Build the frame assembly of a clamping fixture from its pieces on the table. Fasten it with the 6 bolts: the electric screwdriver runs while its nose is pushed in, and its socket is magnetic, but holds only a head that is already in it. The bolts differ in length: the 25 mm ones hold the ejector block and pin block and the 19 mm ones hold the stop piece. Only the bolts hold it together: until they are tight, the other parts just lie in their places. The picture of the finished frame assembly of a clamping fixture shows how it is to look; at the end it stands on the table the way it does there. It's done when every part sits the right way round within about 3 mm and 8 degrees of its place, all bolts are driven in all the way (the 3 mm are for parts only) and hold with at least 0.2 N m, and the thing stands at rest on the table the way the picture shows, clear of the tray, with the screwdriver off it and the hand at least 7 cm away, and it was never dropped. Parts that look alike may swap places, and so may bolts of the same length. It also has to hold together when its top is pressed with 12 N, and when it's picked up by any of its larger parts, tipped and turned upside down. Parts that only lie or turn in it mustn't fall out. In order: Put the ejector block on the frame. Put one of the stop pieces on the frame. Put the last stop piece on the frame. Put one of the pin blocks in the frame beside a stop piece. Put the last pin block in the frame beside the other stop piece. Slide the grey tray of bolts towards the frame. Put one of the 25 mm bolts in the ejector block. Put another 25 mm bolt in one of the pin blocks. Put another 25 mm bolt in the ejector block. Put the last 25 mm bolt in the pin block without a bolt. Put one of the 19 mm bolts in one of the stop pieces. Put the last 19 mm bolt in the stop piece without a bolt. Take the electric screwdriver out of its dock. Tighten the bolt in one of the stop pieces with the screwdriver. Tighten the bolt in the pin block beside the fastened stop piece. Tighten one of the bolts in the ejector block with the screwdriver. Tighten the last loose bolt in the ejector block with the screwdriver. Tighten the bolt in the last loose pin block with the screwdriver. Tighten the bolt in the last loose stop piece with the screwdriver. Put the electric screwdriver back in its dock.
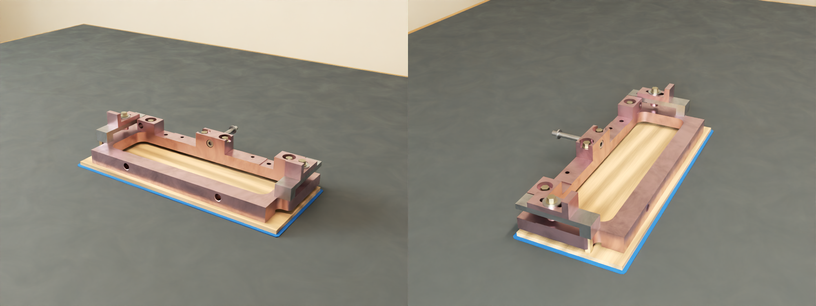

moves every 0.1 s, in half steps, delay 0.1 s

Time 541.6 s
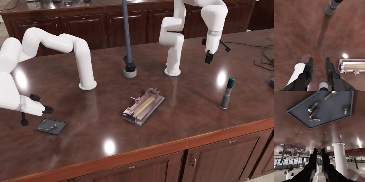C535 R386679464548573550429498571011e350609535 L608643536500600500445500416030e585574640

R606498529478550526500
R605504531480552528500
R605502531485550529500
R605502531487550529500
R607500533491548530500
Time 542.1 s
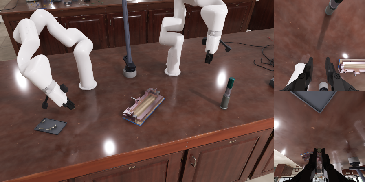C535 R413678471542590515468499595011e358588559 L608643536500600500445500416030e585574640

R601500534493548530500
R603498533495548531500
R599500534499548533500
R601498534503548532500
R599498534507546531500
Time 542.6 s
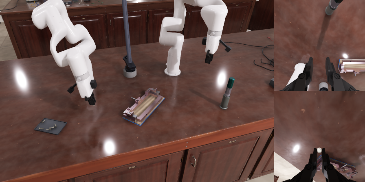C535 R440678480516599498512500599011e381572563 L608643536500600500445500416030e585574640

R601496534509546529500
R601496536511546529500
R603496535515548528500
R603498535517548528500
R606498537521548527500
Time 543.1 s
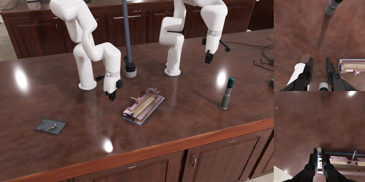C535 R467677489488599506553501585011e411567556 L608643536500600500445500416030e585574640

R602498538522546525500e637534485
R604500537524546520500
R603506535525546518500
R577528523522536512500
R551552516515524508500
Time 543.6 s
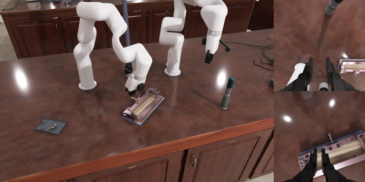C535 R494678499475591533583503556011e445576551 L608643536500600500445500416030e585574640

R521554505509512503500
R506538497
R497518492
hold
hold
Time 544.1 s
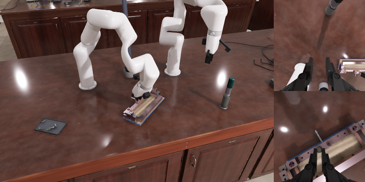C535 R501688502476587543589502546011e455583547 L608643536500600500445500416030e585574640

hold
R498500498
R498500498500502500500
hold
hold
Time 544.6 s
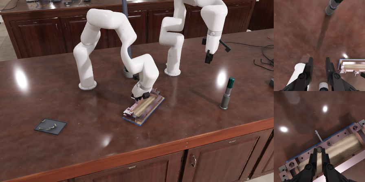C535 R501688502477587543589502545011e455583547 L608643536500600500445500416030e585574640

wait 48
R502502500
R502506500
R500508500
R500510500
R500510500
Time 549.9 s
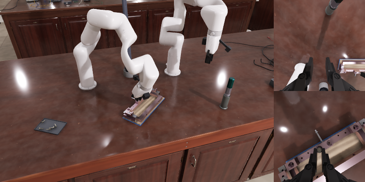C535 R501689501477587543589502545011e455584547 L608643536500600500445500416030e585574640

R500510500
R500506498
R500506500
hold
hold
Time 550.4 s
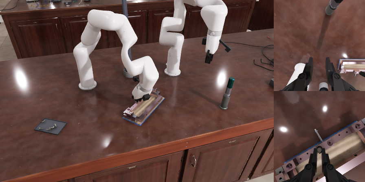C535 R501691501477587543589501545011e456584546 L608643536500600500445500416030e585574640

hold
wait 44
R500502498
R498504498
R498506498
R500506498500500500514
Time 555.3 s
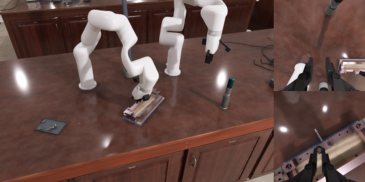C535 R501692501477587543589501545011e456585546 L608643536500600500445500416030e585574640

R500504498498500500505
hold
hold
hold
hold
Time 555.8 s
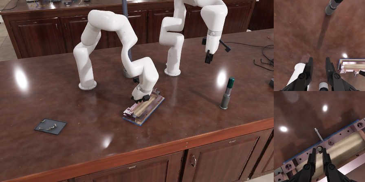C535 R501693501477588542589502545016e457585546 L608643536500600500445500416030e585574640

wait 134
R500498500
R500488502
R498474500
R487450496496506499500
R472436489491514495500
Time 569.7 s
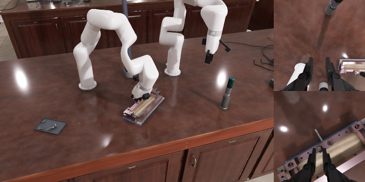C535 R501689501477588542589502545016e455584547 L608643536500600500445500416030e585574640

R449446476480528491500
R424478468472540491500
R412494462466546492500
R412500462462546494500
R413504466463546498500
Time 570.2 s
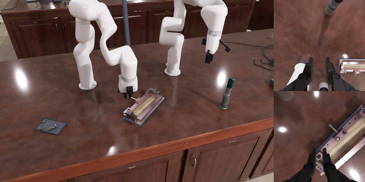C535 R484680493494597525599502515016e433571552 L608643536500600500445500416030e585574640

R409504465464546500500
R412504462464546502500
R414508460463546506500e415500514
R414506462463544508500
R411504464466544512500
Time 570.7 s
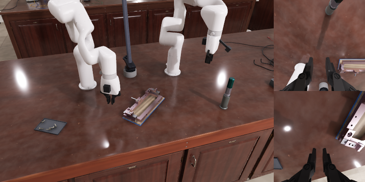C535 R460681483497600494596501472016e405567556 L608643536500600500445500416030e585574640

R409502465466546516500
R409502465467546520500
R407502463468546524500
R406502461470548525500
R408498463474546527500
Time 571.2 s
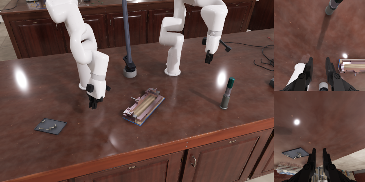C535 R436682474474592471575501434016e400567562 L608643536500600500445500416030e585574640

R406496461476546528500
R404500461477546532500
R405502463479548534500
R407498465484546535500
R407496463486546537500
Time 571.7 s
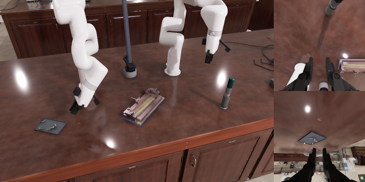C535 R411682465439574473541500409016e412567554 L608643536500600500445500416030e585574640

R411508464490544538500e596536421
R417522467494542536500
R440544480496530525500
R466560490496518515500
R487558498
